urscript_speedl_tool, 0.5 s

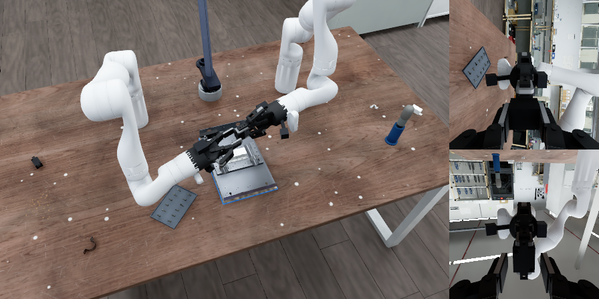R 32 874 737, 84 -17 51, -51 0 86, 41. L 71 867 761, -85 17 -50, -14 -99 -9, 33. Camera 1096, 1 78 62, 100 -1 0

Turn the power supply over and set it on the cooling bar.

speedl(in_tool([-0.002, -0.001, -0.068, 0.00, 0.00, 0.00]), a=5) # right
rq_move(132) # right
speedl(in_tool([0.000, 0.000, 0.000, 0.00, 0.00, 0.00]), a=5) # left
rq_move(254) # left
